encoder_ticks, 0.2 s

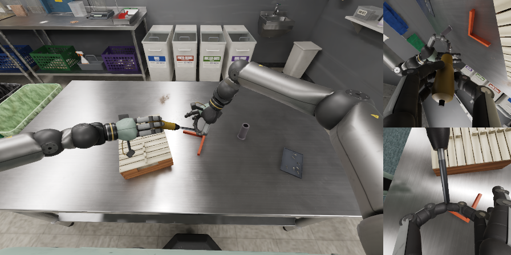R joints 84 24 -88 75 -71 21 126, 574 -6 167, -16 50 -85, 95 31 0, 0, tips 0 -9 129, 23 90 138, 0 5 131, -23 89 139. L joints 80 79 -104 126 -3 8 27, 522 142 259, 49 -81 -32, 47 55 -69, 30, tips 0 20 144, 23 -14 144, 0 -28 146, -23 -17 144. Torso joints 725. Base. Camera 134 3 689, 66 1 -75, 2 -100 0
3009,2320,1051,2906,1245,2291,3483,0,0,-9,129,23,90,138,0,5,131,-23,89,139,2959,2943,863,3482,2013,2136,2361,30,0,20,144,23,-14,144,0,-28,146,-23,-17,144,725,0,0,2048

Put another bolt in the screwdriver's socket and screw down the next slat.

3010,2319,1052,2909,1245,2291,3486,1,0,-5,127,23,90,139,0,0,129,-23,89,139,2959,2945,864,3484,2013,2135,2360,16,0,-6,131,23,-11,143,0,0,135,-23,-6,140,725,0,0,2048
